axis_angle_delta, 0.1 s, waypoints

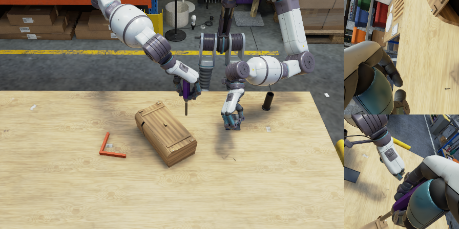R 627 -258 359, 0 0 -100, 26 96 0, 19, tips 22 37 153, 33 77 155, 9 78 154. L 666 -17 190, 42 44 -79, -76 65 -4, 0, tips 24 -44 133, 27 -73 135, 9 -55 93. Base. Camera 1587 -331 1260, -68 1 -73, 1 100 1

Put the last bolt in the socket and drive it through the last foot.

right position: -0.1 0.0 0.1; rotation: -0.48 0.32 -0.82 0.8; gripper: 0.5; thumb: 0.1 1.5 -0.4; index: -0.1 -0.7 -0.2; middle: 0.0 -0.9 -0.4
left position: -0.4 1.3 -0.6; rotation: -0.69 0.70 -0.15 13.7; gripper: 0.0; thumb: 0.0 0.0 0.0; index: 0.0 0.0 0.0; middle: 0.0 0.0 -0.1
base: 0.0 0.0 0.0
